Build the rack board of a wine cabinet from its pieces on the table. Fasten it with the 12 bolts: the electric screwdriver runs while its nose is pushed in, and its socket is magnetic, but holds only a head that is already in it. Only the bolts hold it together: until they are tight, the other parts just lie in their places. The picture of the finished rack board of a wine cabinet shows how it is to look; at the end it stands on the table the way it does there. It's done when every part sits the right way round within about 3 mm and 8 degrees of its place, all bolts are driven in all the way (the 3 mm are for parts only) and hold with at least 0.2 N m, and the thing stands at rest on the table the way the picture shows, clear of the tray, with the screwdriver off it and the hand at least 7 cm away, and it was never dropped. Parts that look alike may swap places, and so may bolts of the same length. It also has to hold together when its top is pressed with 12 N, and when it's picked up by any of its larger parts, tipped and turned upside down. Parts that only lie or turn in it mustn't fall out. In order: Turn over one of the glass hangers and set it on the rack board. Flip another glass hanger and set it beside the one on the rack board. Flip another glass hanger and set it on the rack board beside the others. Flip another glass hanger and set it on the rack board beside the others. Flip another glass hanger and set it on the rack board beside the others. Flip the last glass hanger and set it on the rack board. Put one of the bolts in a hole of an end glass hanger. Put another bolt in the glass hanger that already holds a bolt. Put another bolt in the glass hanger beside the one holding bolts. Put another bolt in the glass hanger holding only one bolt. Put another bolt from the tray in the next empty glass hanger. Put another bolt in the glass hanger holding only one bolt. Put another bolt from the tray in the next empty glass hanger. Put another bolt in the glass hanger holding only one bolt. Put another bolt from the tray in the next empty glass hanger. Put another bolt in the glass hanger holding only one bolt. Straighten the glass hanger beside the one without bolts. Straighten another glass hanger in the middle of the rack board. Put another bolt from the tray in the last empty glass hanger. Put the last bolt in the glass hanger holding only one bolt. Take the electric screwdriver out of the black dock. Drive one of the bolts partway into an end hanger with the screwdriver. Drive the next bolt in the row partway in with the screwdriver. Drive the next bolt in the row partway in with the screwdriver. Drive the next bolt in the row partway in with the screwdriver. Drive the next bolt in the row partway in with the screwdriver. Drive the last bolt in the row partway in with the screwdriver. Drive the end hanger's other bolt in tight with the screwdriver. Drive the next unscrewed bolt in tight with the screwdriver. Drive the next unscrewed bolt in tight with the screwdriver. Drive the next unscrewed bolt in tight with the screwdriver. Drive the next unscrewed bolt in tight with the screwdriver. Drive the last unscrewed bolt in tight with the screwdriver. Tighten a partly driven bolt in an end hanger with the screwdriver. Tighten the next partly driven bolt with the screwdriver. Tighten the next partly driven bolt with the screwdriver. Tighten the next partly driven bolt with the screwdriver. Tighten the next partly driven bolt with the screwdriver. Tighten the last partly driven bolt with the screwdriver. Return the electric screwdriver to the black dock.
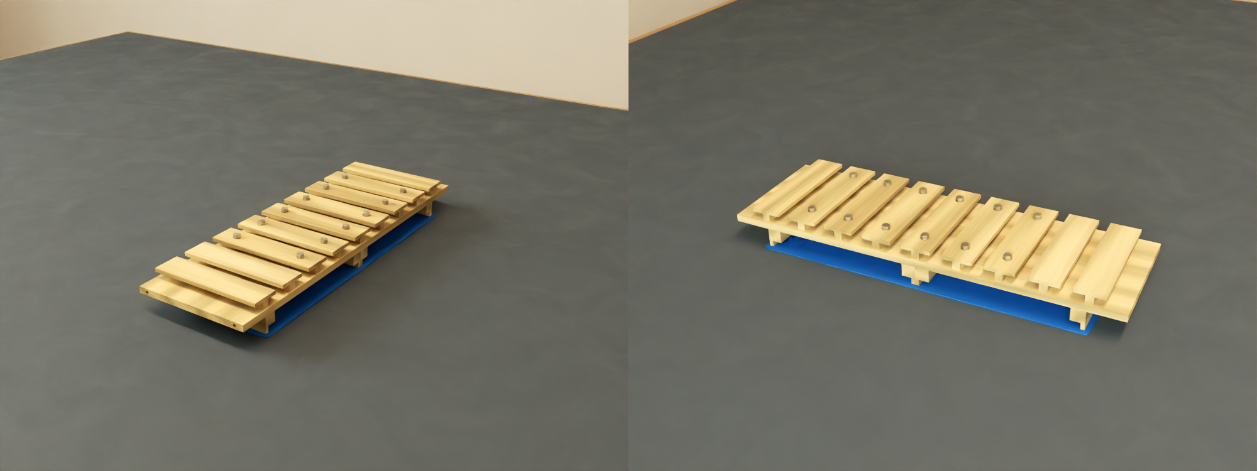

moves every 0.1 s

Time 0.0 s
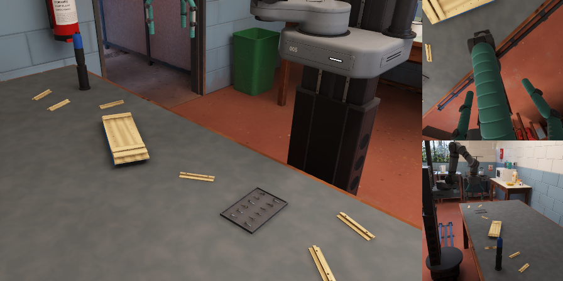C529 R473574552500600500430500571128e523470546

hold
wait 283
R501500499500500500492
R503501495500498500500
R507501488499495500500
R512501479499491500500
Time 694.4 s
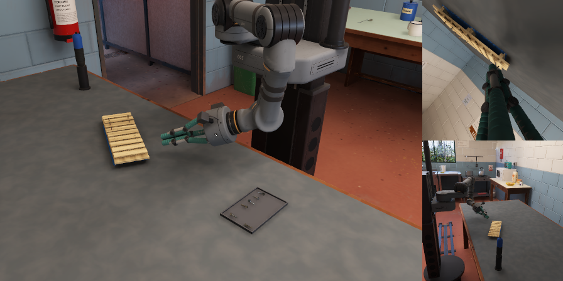C529 R467636501409536519535593491005e538551477

R467496540502482509500
R468495538501482509500
R470494537500483509500
R469494539499483510500
R470497538499483509500e499564548
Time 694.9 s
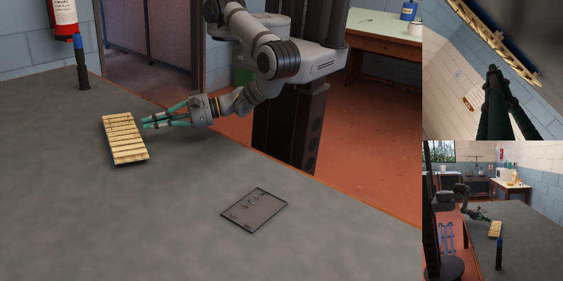C529 R449633521403519487519598501005e541579494

R473500534499485507500
R479504527499488506500e490554542
R485509518499491504500
R491511511499495503500
R496511506
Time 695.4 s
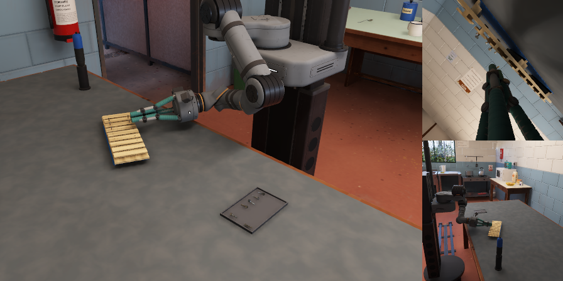C529 R439636534406508466508600502005e537605515

R499510502500500500500
R500507500
R500504500
hold
hold
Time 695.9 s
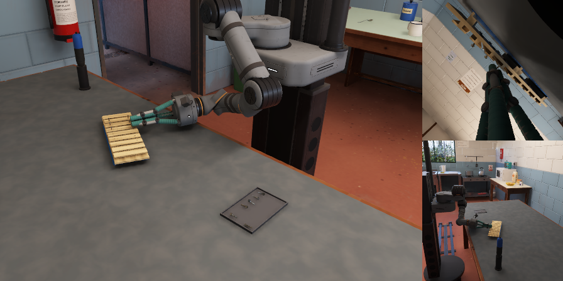C529 R439640535406508466508600502005e537607516

hold
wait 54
R499500500
hold
R498499500
hold
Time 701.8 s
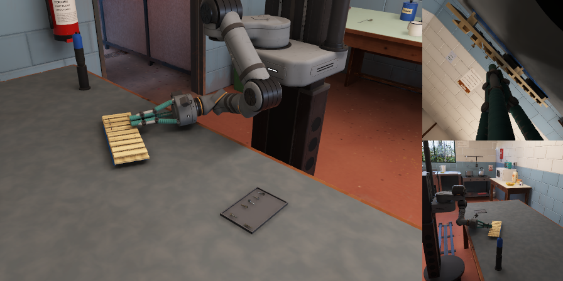C529 R438639535406508466508600502005e537607516

hold
hold
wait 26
R500501500
R500503500
R500504500
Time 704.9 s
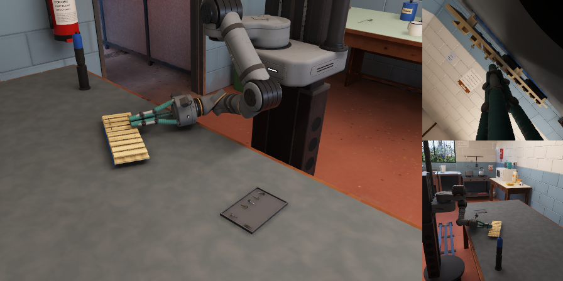C529 R438640535406508466508600502005e537608516

R500502500
hold
hold
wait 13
R500500500500500500514
R500500500500500500504
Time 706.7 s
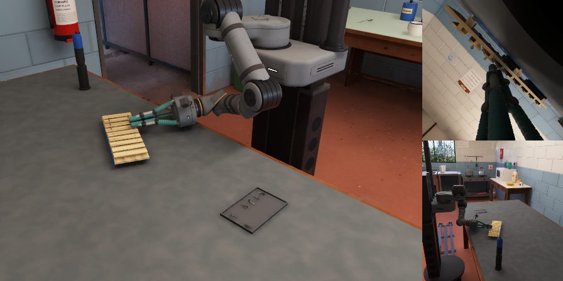C529 R438640535406508466508600502006e537608516

hold
hold
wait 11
R500499500
hold
hold
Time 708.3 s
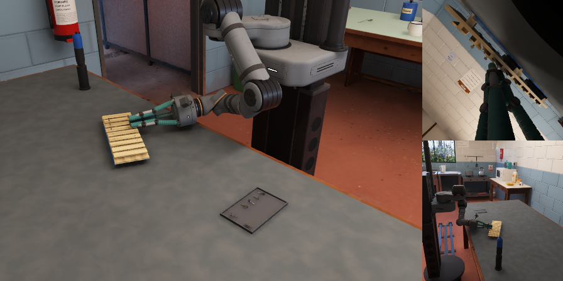C529 R438640535406508466508600502011e537608516

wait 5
R500500500500500500503
hold
hold
hold
hold
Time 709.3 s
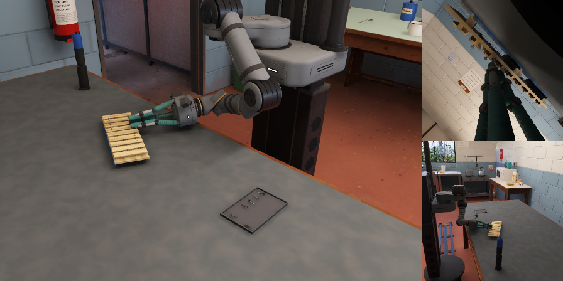C529 R438640535406508466508600502014e537608516

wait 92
R500499500
R500497501
R502494500500501500500
R506491497501504499500
R511490492501509496497
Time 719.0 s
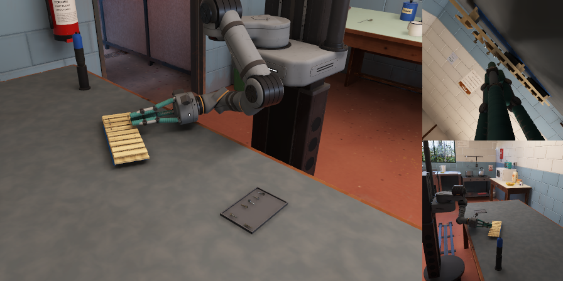C529 R440637534405510470510599502014e537604514

R517492487501516494500
R523495482501522492500
R528498477501527490500
R531500473500530489500
R532500471499532489500
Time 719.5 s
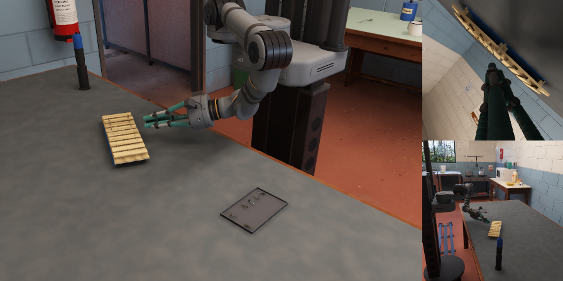C529 R454635523405527515527596495011e535568487

R533500472497532488500
R533499474495532489500
R533499475494532490500
R532499475494532490500
R531499476492532491500
